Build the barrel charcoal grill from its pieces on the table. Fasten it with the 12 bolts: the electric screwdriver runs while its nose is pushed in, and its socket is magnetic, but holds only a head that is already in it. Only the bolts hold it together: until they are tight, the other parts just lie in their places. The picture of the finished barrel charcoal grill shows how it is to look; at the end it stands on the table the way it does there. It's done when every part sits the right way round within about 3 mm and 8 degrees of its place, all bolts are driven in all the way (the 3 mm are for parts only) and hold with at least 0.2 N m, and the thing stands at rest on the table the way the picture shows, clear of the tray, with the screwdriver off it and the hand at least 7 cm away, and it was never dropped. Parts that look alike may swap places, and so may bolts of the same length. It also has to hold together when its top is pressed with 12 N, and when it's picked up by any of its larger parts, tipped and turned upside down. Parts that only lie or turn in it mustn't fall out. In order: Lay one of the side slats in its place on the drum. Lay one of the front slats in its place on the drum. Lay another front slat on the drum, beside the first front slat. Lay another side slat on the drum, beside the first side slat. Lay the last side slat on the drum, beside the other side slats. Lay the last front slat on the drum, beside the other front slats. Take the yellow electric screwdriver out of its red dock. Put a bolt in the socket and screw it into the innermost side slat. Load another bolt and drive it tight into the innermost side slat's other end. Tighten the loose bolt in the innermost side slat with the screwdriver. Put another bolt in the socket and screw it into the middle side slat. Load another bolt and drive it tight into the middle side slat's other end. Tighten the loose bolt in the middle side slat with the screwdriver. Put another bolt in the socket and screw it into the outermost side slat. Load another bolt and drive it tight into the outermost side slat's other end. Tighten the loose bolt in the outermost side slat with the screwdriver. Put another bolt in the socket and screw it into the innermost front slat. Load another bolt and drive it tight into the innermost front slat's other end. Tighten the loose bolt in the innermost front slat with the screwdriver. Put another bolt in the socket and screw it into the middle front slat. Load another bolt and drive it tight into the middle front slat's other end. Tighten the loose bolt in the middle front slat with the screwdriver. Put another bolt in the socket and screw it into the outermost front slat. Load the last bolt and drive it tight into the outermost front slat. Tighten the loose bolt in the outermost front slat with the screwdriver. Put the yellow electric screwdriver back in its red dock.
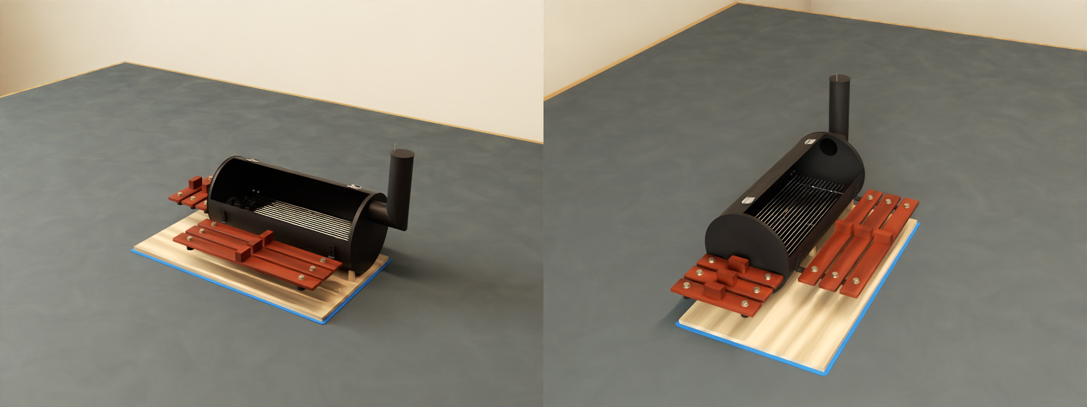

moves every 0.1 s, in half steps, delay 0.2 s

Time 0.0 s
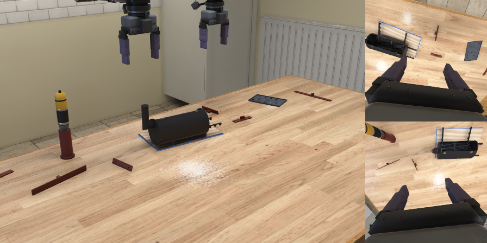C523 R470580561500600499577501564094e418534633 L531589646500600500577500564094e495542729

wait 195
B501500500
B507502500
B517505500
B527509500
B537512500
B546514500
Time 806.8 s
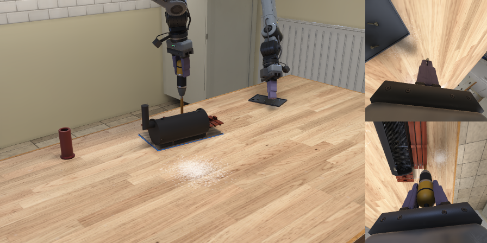C523 R500613634510599508436500577036e438510590 L593651668500582443525445420002e599546767

L485500456492538460500
L485500456494538461500
L485502456495538459500
L484500457495536459500
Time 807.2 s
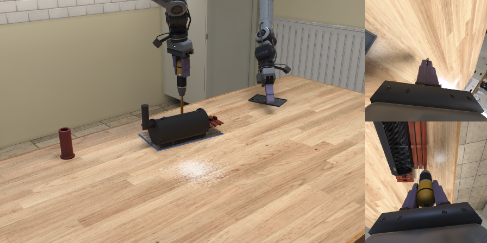C523 R500613634510599508436500577036e438510590 L589651657507577437478440423002e598549759

L484498457495536459500
L484498457495536457500
R498506499 L483498455498534456500
L483498455498532456500
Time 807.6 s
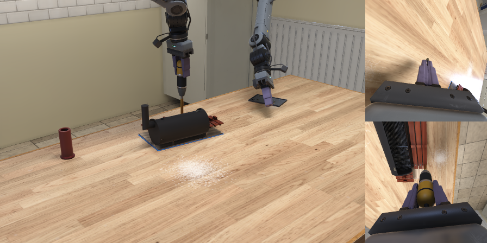C523 R500613634510599508436500577036e439510590 L586651649512573432444448435002e596551750

L484496453498534456500
L484496453498534456500
L482494448500532455500
R498500499 L477492439500528457500
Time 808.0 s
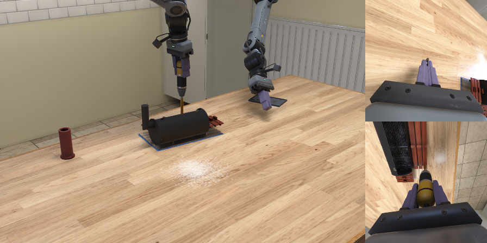C523 R500613634510599508436501577036e438510590 L582651637518566427413476457002e593552739

R498498499 L475492437499524463500
R500498500 L479494444501514477500
L485498462502506490500
L492498482
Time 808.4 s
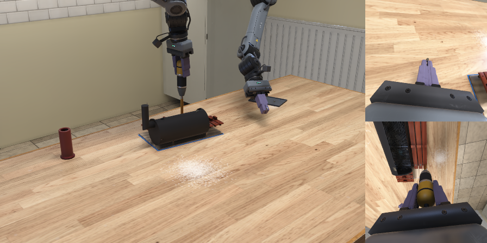C523 R500613634510599508436501577036e438510590 L578650625521561424404499472002e587553727

hold
hold
hold
hold
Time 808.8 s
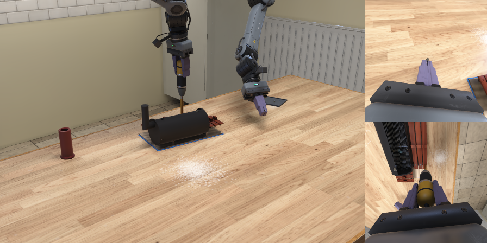C523 R500613634510599508436501577036e438510590 L577649622522561424404502474002e586553725

hold
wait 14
R500498500
R500492500
R503478499
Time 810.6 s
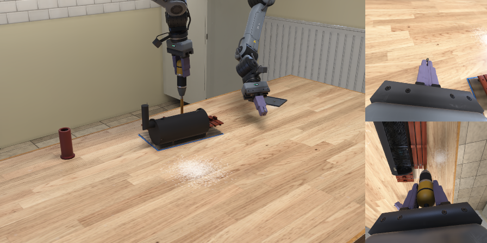C523 R500613634510599508436501577036e438510590 L577649622522561424404502474002e586553725

R508458497
R531452493500506500500e529482486
R567456488500512500500
R595466483500518500500
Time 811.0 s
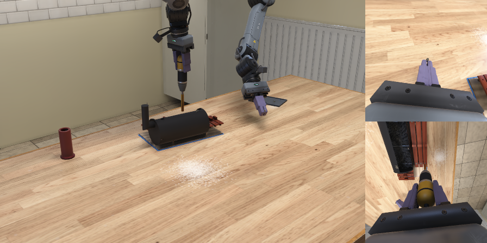C523 R503606633510599507438501578036e440508588 L577649622522561424404501474002e586553725

R604478481498522499500
R604486483498524499500
R605484483500526500500
R608482482500528500500e593496504
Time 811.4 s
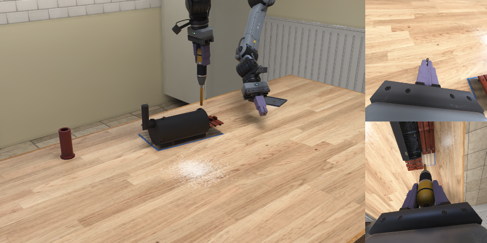C523 R524601630511599505451501587036e460509587 L577649622522561424404502474002e586554725

R605478479500526500500
R602476480500526500500
R602472482498526499500
R601470484499524497500e586468517
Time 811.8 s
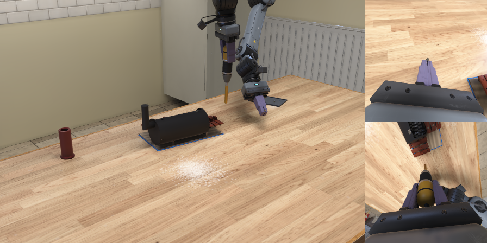C523 R548596626511599503470500595036e479508589 L577649622522561424404502474002e586554725

R604470483499524497500
R596484480498522499500
R581508486500516500500e565498532
R555526491501510498500 Le504498495
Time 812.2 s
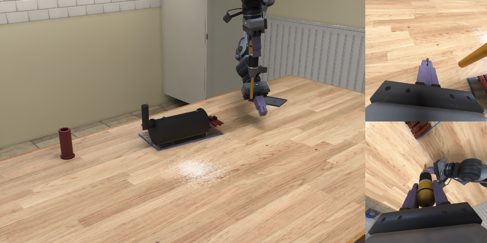C523 R572592622512599501489501599036e498504594 L577649622522561424404502474002e586553725

R526532495
R505526498
R499518497
hold
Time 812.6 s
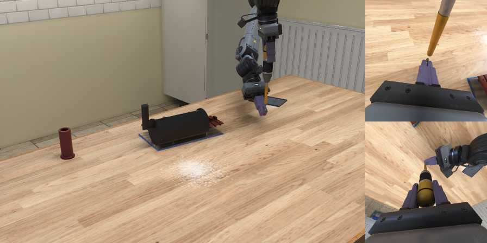C523 R577598621513599500492501600036e504506599 L577649622522561424404501474002e587553724

R500500500
hold
hold
hold
hold
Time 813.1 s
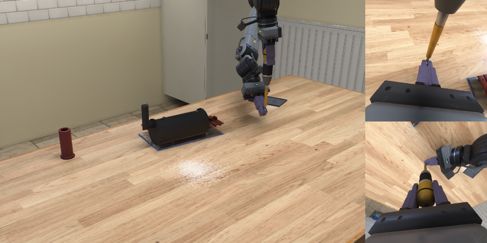C523 R578599621513599500492501600036e504506599 L577649622522561424404502474002e587553724

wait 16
R501504498
R501510498
R500510500
R500508500
R500506500
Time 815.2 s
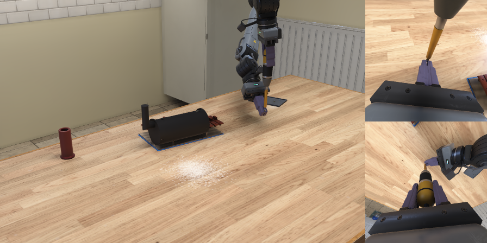C523 R578601621513599500492501600036e504507600 L577649622522561424404502474002e587553724

R500504500
hold
R501500498
R503500499
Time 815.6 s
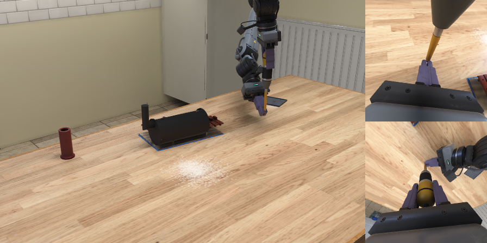C523 R577602621513599500492501600036e504508600 L577649622522561424404502474002e587553724

hold
L500498500
R499498502
R497500501
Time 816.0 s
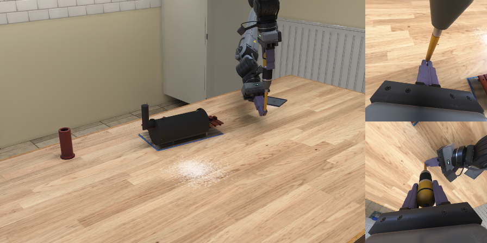C523 R578603621513599500492501600036e504508600 L577649622522561424404502474002e587553724

R496500499
R498500495
R502498494
R505498498
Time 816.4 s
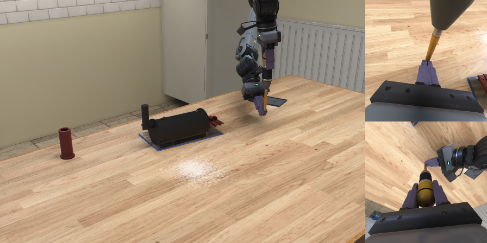C523 R577603621513599500492501600035e503508600 L577649622522561424403502474002e587553724

R504500501
R504500501
hold
hold
